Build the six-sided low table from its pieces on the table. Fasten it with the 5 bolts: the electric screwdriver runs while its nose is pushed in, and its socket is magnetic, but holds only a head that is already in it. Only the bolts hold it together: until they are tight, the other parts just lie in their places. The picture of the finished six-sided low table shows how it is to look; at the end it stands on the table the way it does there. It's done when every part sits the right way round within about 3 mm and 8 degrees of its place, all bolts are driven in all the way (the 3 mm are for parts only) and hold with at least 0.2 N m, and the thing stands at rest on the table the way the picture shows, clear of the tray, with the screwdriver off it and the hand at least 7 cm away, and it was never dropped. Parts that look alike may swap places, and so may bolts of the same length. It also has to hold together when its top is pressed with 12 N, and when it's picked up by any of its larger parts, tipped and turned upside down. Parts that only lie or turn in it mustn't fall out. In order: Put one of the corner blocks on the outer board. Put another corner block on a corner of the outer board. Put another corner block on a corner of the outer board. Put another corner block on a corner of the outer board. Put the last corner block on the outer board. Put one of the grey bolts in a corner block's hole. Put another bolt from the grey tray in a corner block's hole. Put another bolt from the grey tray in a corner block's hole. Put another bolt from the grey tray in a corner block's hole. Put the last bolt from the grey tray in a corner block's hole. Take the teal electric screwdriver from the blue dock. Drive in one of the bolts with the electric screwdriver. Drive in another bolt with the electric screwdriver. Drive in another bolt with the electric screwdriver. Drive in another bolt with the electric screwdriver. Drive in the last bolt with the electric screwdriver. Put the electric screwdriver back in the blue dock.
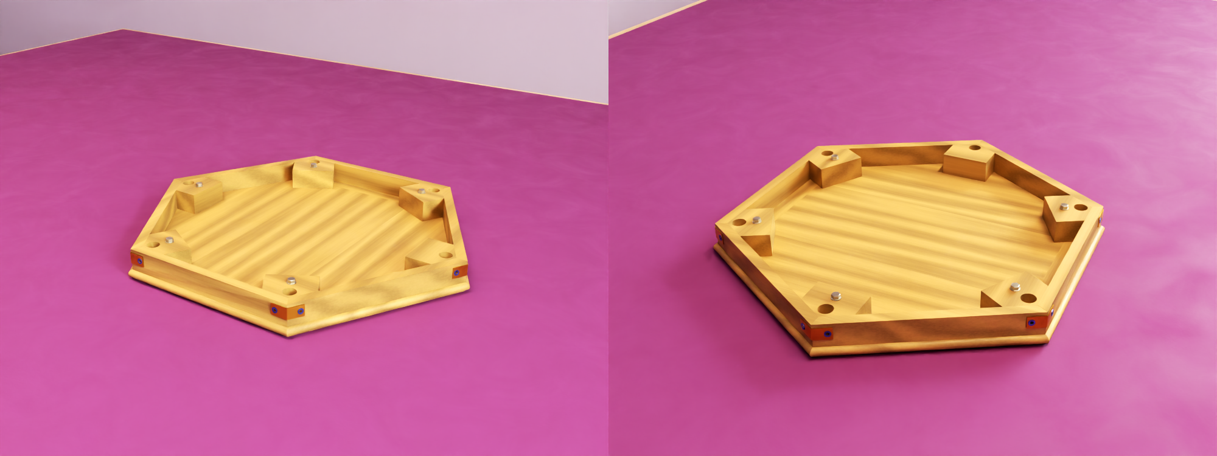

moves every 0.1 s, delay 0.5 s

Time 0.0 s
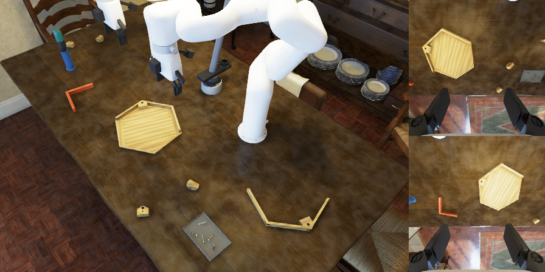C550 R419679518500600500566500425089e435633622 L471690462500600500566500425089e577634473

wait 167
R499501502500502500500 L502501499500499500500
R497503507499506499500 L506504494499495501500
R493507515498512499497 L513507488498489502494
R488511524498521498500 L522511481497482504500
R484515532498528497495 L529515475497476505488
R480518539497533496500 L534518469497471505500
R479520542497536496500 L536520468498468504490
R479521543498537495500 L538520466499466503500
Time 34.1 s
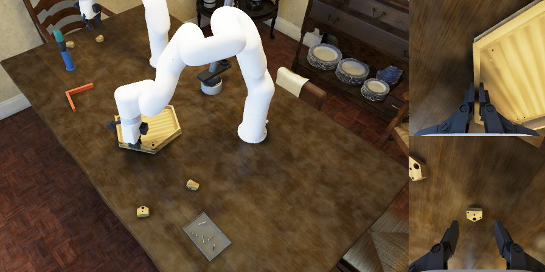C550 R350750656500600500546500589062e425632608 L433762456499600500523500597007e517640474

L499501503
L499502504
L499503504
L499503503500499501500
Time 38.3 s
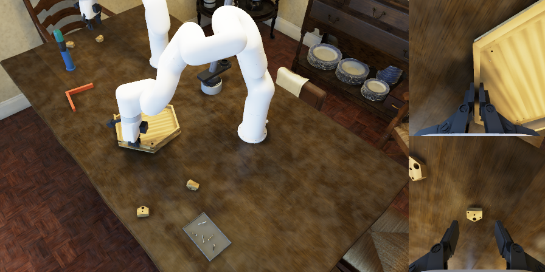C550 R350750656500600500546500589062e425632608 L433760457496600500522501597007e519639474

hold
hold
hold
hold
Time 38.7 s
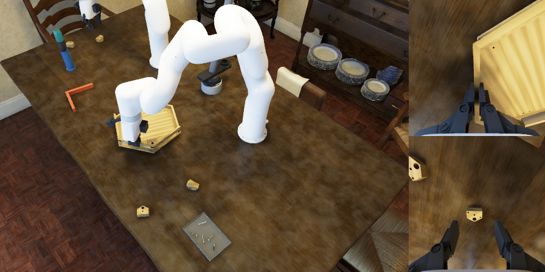C550 R350750656500600500546500589062e425632608 L433758455496600500523501597007e520638474

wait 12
L500502501
L499505503499501499500
L499508504498501499500
L499510503
L499508500
L499506500
L497502502
L497501502
L497501502
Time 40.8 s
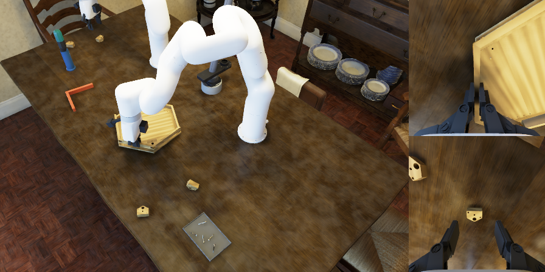C550 R350750656500600500546500589062e425632608 L433760456497600499524502597007e518639475

L498501502
L498501503
L498502503
L499502503
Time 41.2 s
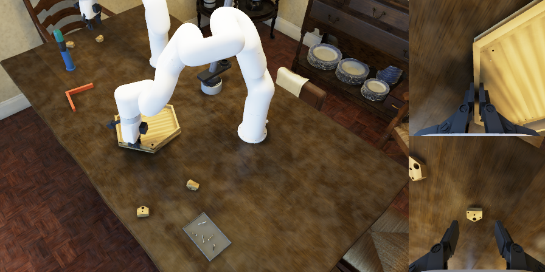C550 R350750656500600500546500589062e425632608 L432762457498600499524501597007e517640474

L500502503
L500503502500500500500
L501504501500500501500
hold
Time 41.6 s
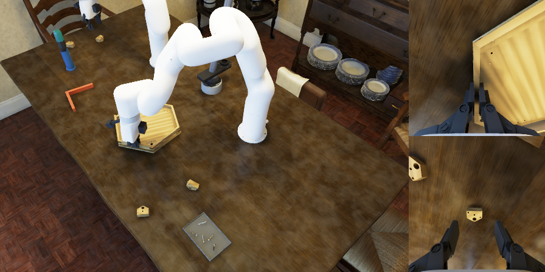C550 R350750656500600500546500589062e425632608 L432762457498600499524502597007e517640474

hold
hold
hold
hold
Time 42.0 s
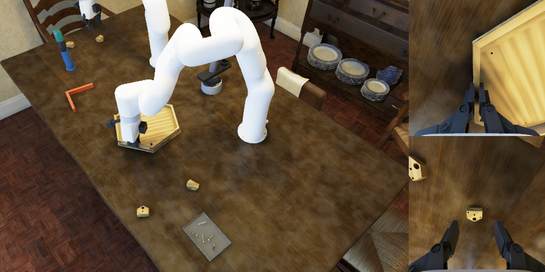C550 R350750656500600500546500589062e425632608 L431763458496600499524502597007e516640474

hold
L500501500
L500503500
L500504500e497501503
L500504500
L500503500500500501500
L501503500
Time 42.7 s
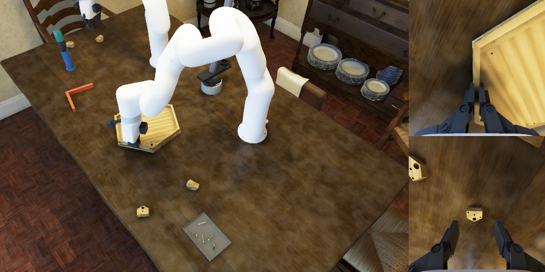C550 R350750656500600500546500589062e425632608 L432764458496600499524502597007e516640475

hold
hold
hold
hold
